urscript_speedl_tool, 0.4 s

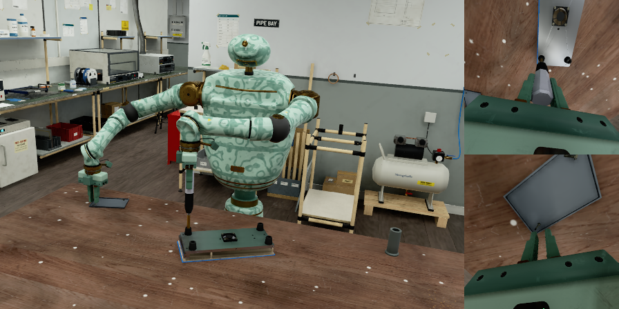R -537 718 1643, 0 100 0, 95 0 -32, 15. L -119 524 1373, 1 100 0, 6 0 -100, 29. Base. Camera 1515, 2 29 96, 100 -5 0

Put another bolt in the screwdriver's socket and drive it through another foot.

speedl(in_tool([0.017, -0.002, 0.015, 0.00, 0.00, 0.02]), a=5) # right
rq_move(220) # right
speedl(in_tool([0.000, 0.000, 0.000, 0.00, 0.00, 0.00]), a=5) # left
rq_move(210) # left
set_base([0.000, 0.000, 0.000])
